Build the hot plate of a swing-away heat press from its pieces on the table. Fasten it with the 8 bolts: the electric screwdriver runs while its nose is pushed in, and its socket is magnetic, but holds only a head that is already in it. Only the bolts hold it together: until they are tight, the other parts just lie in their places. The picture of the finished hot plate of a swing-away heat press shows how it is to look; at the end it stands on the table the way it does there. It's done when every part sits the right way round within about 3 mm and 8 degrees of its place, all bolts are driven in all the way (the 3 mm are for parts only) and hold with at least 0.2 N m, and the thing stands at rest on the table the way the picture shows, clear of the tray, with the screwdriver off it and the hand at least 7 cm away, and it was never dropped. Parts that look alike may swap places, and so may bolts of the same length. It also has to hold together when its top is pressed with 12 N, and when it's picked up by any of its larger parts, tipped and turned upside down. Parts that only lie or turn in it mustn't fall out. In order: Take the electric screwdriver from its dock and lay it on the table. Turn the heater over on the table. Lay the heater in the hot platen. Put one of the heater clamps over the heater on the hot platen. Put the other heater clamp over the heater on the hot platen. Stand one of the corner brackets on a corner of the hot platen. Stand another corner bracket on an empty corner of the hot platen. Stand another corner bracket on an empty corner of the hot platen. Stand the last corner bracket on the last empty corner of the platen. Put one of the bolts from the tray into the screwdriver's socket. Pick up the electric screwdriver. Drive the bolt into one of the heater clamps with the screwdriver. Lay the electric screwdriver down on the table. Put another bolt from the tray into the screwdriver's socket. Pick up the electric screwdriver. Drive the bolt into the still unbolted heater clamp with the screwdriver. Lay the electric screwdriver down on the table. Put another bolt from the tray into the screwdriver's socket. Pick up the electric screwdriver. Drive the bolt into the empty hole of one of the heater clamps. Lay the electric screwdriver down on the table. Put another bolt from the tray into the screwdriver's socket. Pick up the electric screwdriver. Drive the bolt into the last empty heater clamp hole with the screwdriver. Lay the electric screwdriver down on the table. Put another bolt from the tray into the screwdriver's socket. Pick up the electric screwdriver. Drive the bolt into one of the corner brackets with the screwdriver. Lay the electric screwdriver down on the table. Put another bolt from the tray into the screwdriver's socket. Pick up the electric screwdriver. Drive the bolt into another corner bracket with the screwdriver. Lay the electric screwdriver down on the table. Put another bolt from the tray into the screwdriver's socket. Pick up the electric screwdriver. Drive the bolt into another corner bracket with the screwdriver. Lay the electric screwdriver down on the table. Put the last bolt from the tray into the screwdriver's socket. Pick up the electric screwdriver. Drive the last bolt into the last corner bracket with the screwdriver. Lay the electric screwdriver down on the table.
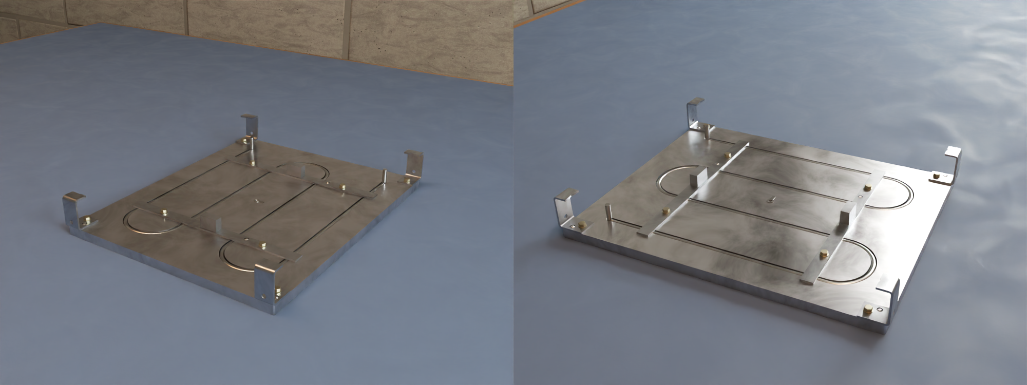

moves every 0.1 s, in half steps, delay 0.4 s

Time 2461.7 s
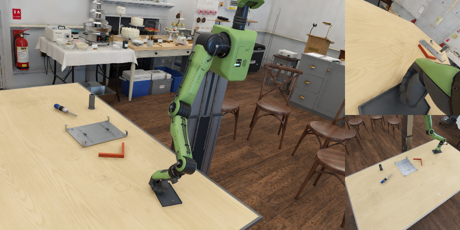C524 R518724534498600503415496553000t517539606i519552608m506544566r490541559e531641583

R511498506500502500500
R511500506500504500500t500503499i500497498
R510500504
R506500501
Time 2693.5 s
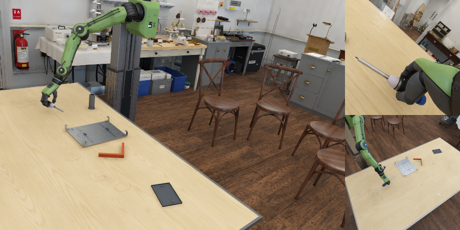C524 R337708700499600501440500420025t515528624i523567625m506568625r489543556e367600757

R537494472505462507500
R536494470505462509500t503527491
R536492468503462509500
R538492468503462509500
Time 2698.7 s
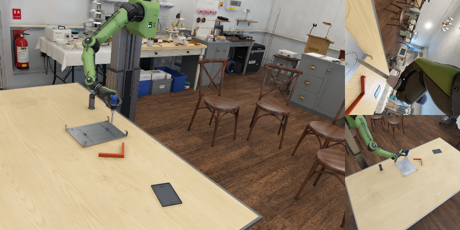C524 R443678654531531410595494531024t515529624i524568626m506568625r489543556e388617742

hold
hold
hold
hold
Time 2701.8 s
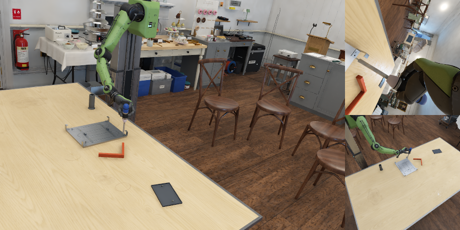C524 R461686645508527404600500508024t516528624i524567625m506568624r489543556e407631744

hold
hold
hold
hold
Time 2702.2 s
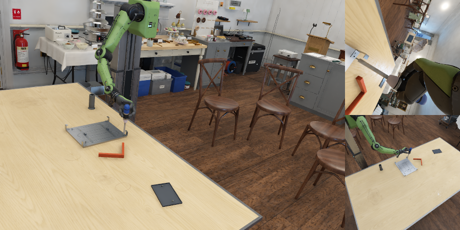C524 R462686645507527404600500508024t516529624i524567625m506568624r489543556e408631744

hold
hold
hold
hold
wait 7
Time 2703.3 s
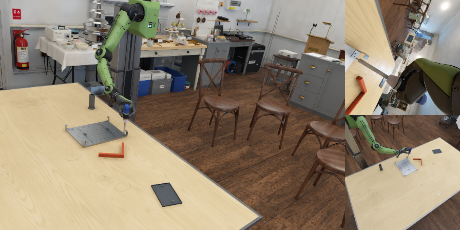C524 R462686645507527404600500508024t516529624i524567625m506568624r489543556e408631744

hold
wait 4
Ri498485495
hold
hold
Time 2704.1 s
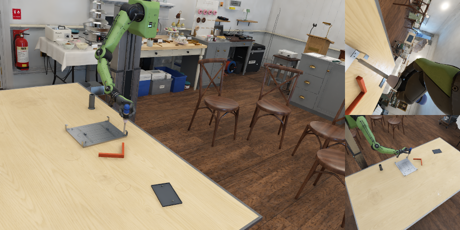C524 R462686645507527404600500508024t516529624i524567625m506568624r489543556e408631744

Rm500488496
hold
hold
hold
hold
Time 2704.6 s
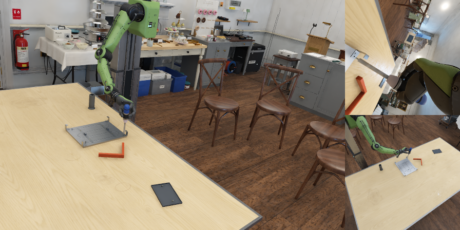C524 R462686645507527404600500508024t516528624i524567625m506567624r489543556e408631744

hold
hold
hold
hold
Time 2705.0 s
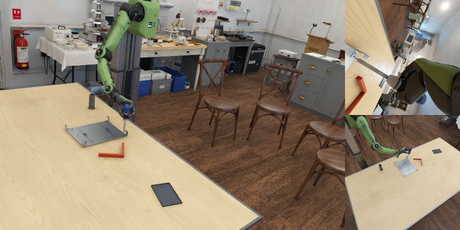C524 R462686645507527404600500508024t516528624i524567625m507567625r489543556e408631744

hold
hold
hold
hold
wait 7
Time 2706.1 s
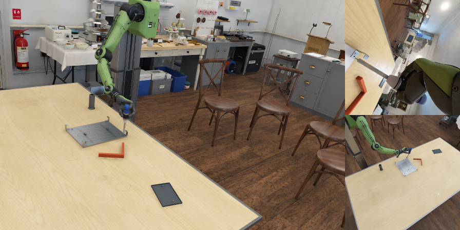C524 R462686645507527404600500508024t516528624i524567625m507567625r489543556e408631744

hold
R500500500500500498500
R500502498501500496500
R500504498501502494500
R500506498
R500504500
R502504500
hold
R502502502
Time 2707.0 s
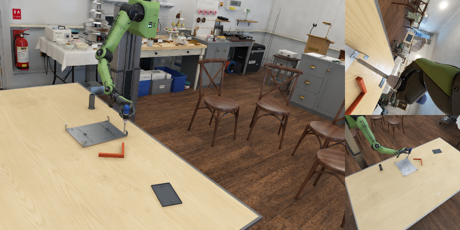C524 R462687645508527404600498507024t516528624i524567625m507567625r489543556e409632743

R500500502
hold
hold
hold
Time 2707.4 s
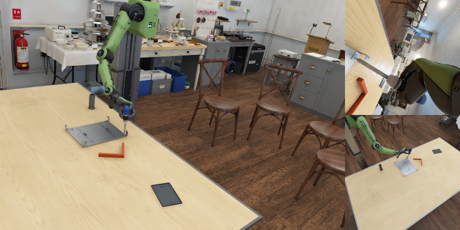C524 R462688645507527404600497507024t516528624i524567625m507567625r489543556e411632743

hold
hold
Rt502525491
hold
R500500502
R500502502
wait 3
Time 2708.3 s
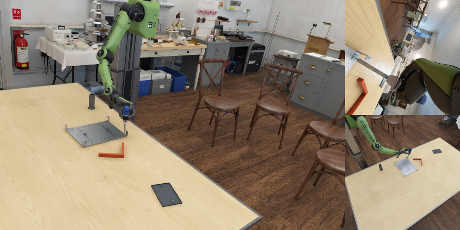C524 R462688645507527404600497507024t516528624i524567625m507567625r489543556e411632743

Rt503526491
hold
hold
hold
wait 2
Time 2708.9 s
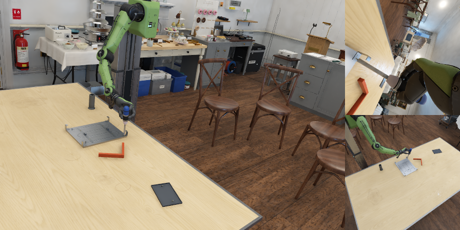C524 R462689645507527404600497507024t516528624i524567625m507567625r489543556e411632744

hold
hold
Rt502526490
hold
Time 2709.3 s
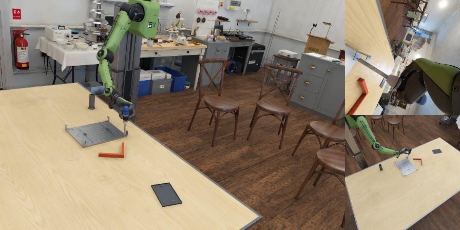C524 R462689645507527404600497507024t516528624i524567625m507567624r489543556e411632744

R500498502
R499498506496498499500
R499498508494496499500
R499498508494496497500
R497498506494496497500t501525491
R497498506494496497500
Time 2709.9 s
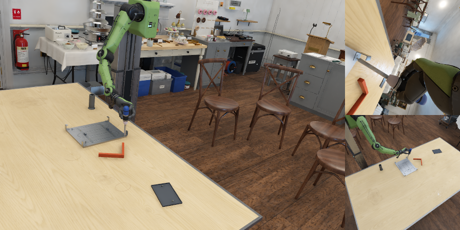C524 R462688645507527404600497507024t516529624i524567625m507567624r489543556e411632744

R499498508494496497500
R499498508494496497500
R497500508494496499500
R497498506494496499500
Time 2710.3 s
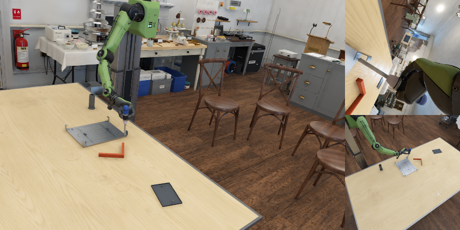C524 R462688646511523403599496510024t516529624i524567625m507567624r489543556e411633744

R499498506494496499500
R497498508494496499500
R497498508496496499500
R497498508496496497500
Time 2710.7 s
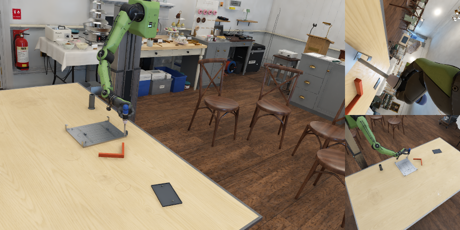C524 R461688648514519403599495514024t516529624i524567625m507567624r489543556e411633744

R499498508494496497500
R499500508494496499500
R499500508494498499500
R497500508494498499500
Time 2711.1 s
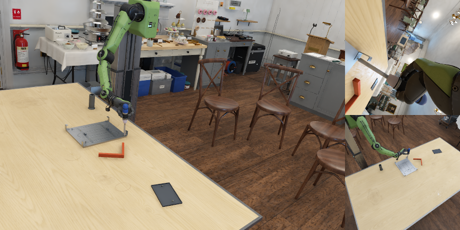C524 R461688649517515403599495516024t516529624i524567625m507567624r489543556e412633744

R497498506494498499500m499489496
hold
R500498502500500500500
R500500500
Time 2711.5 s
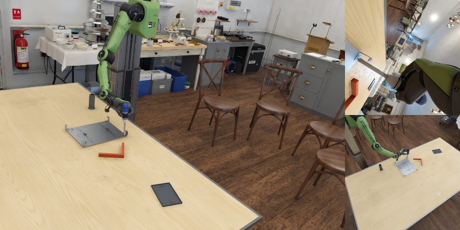C524 R460688651519511402598494519024t516529624i524567625m507567624r489543556e412633745

hold
R500500500
hold
hold
